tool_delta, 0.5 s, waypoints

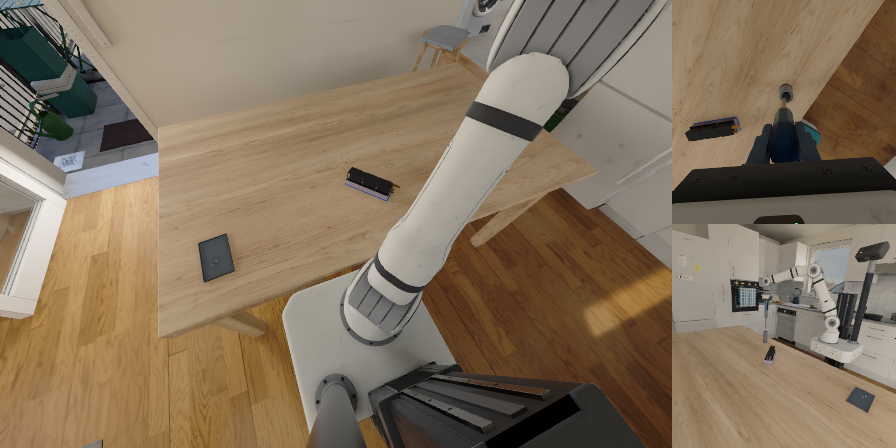R 431 406 544, 0 100 1, 84 0 -54, 29. Base. Camera 1476, 0 86 51, 100 0 0

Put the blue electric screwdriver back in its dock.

R504507498500500504472 B500500500
